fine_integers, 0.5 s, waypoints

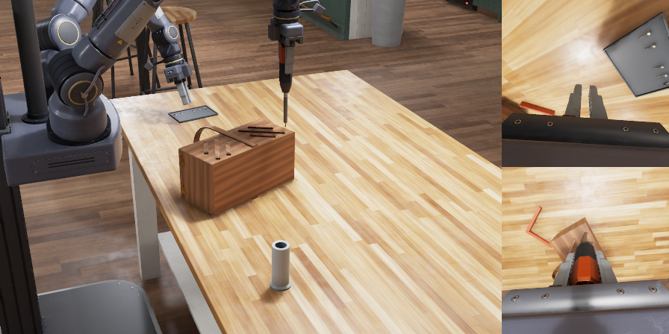R 599 -212 1100, 0 -1 -100, 0 -100 1, 32. L 452 288 850, 19 -32 -93, 55 82 -17, 11. Base. Camera -83 -1859 1673, 30 85 -44, 94 -34 -1
59879,-21206,109968,31353,13,75,3159,45244,28798,85012,7818,27317,-3767,1120,0,0,0

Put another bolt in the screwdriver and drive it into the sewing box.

59876,-21186,110077,31356,27,69,67,45635,34408,82429,17945,24617,-632,1120,2,-13,-1
